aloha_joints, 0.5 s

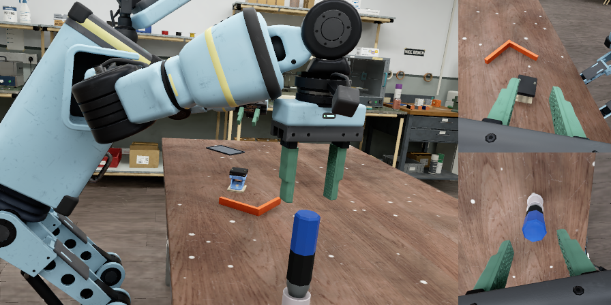R joints 116 98 -61 72 -97 113 -116, 299 -742 250, 1 0 -100, -100 1 -1, 57. L joints 97 22 -47 68 -63 100 -72, 542 68 204, -45 -74 -50, -85 52 0, 40. Torso joints 353. Base. Camera 5 -1199 422, 35 91 -23, 94 -34 7
[1.700, 0.380, -0.815, 1.191, -1.104, 1.739, -1.255, 0.36, 2.023, 1.704, -1.060, 1.249, -1.697, 1.972, -2.028, 0.51, 0.353, 0.000, 0.000, 0.000]

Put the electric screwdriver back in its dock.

[1.699, 0.380, -0.815, 1.192, -1.104, 1.738, -1.256, 0.36, 2.030, 1.685, -1.019, 1.226, -1.729, 2.015, -2.040, 0.51, 0.353, 0.000, 0.000, 0.000]
